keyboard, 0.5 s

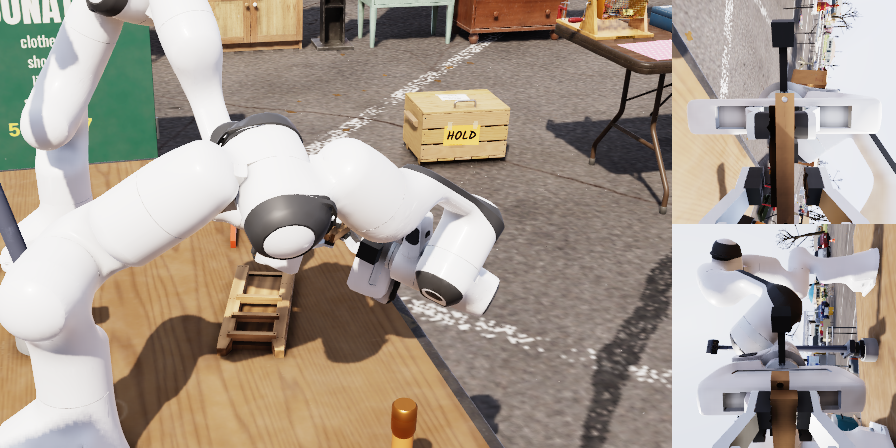R 38 700 1441, -87 -24 44, -26 97 1, 16. L 8 691 1412, 96 27 -7, 27 -96 -3, 28. Camera 940, 1 43 90, 100 -2 0

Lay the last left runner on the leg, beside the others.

R> x15 L> x28
